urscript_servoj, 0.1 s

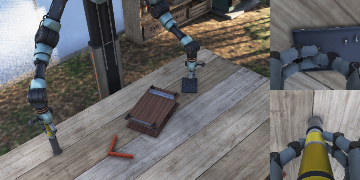R joints 15 45 38 48 -68 134, 374 -656 910, 0 0 -100, -99 -15 0, 24, tips 0 -22 145, 12 19 146, -12 18 146. L joints 14 4 49 4 -63 123, 449 274 786, 0 0 -100, 59 -81 0, 0, tips 0 6 128, 12 -4 130, -12 -5 129. Torso joints 943. Base. Camera 1531 -920 2012, -64 44 -63, 62 78 -8
servoj([0.2580, 0.7923, 0.6705, 0.8367, -1.1816, 2.3414]) # right
rq_move(206) # right
set_thumb([0.000, -0.022, 0.145]) # right
set_index([0.012, 0.019, 0.146]) # right
set_middle([-0.012, 0.018, 0.146]) # right
servoj([0.2463, 0.0671, 0.8600, 0.0717, -1.1042, 2.1549]) # left
rq_move(255) # left
set_thumb([0.000, 0.006, 0.128]) # left
set_index([0.012, -0.004, 0.130]) # left
set_middle([-0.012, -0.005, 0.129]) # left
set_torso([0.943])
set_base([0.000, 0.000, 0.0000])

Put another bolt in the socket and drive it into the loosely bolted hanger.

servoj([0.2604, 0.7911, 0.6658, 0.8354, -1.1814, 2.3387]) # right
rq_move(237) # right
set_thumb([0.000, 0.005, 0.132]) # right
set_index([0.012, -0.001, 0.138]) # right
set_middle([-0.012, -0.002, 0.138]) # right
servoj([0.2450, 0.0663, 0.8622, 0.0709, -1.1051, 2.1553]) # left
set_thumb([0.000, 0.005, 0.128]) # left
set_index([0.012, -0.003, 0.129]) # left
set_middle([-0.012, -0.004, 0.129]) # left
set_base([0.000, 0.000, -0.0002])
